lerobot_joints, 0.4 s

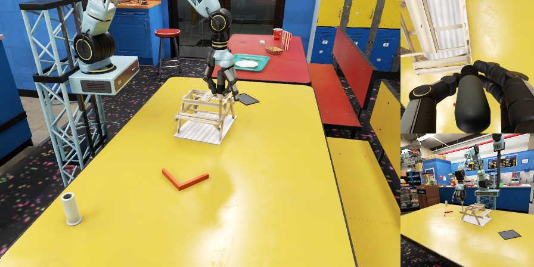R joints 20 23 11 114 -6 43 18, 633 -107 248, 0 0 -100, 92 -39 0, 24, tips 0 -21 175, 30 20 177, 0 26 178, -30 95 176. Torso joints 510. Base. Camera 729 -1325 729, -13 86 -49, 99 14 -1
{"j1.pos": 20.0, "j2.pos": 23.4, "j3.pos": 11.3, "j4.pos": 113.8, "j5.pos": -6.2, "j6.pos": 43.0, "j7.pos": 17.7, "grip.pos": 15, "thumb_x.pos": 0.0, "thumb_y.pos": -20.6, "thumb_z.pos": 175.5, "index_x.pos": 30.3, "index_y.pos": 19.7, "index_z.pos": 177.2, "middle_x.pos": 0.0, "middle_y.pos": 26.2, "middle_z.pos": 177.7, "ring_x.pos": -30.3, "ring_y.pos": 94.6, "ring_z.pos": 176.0, "t1.pos": 509.9, "forward.pos": 0.0, "left.pos": 0.0, "turn_left.pos": 0.0}

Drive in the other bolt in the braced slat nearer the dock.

{"j1.pos": 20.1, "j2.pos": 23.7, "j3.pos": 11.2, "j4.pos": 114.1, "j5.pos": -6.2, "j6.pos": 42.4, "j7.pos": 17.6, "grip.pos": 6, "thumb_x.pos": 0.0, "thumb_y.pos": 3.1, "thumb_z.pos": 164.6, "index_x.pos": 30.3, "index_y.pos": 0.8, "index_z.pos": 169.3, "middle_x.pos": 0.0, "middle_y.pos": 4.5, "middle_z.pos": 170.0, "ring_x.pos": -30.3, "ring_y.pos": 94.6, "ring_z.pos": 175.9, "t1.pos": 510.0, "forward.pos": 0.0, "left.pos": 0.1, "turn_left.pos": 0.0}
